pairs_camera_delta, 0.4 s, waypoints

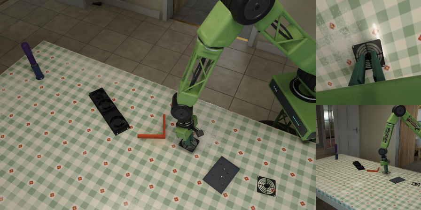R 148 174 1219, 21 71 67, -55 66 -52, 16. Base. Camera 1084, 0 -63 -78

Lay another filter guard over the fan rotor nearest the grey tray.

position x=-75 y=-38 z=-7 rotation rx=+2.5 ry=+13.2 rz=+20.6 grip=-16 | base forward=+0 left=+0 turn_left=+0.0
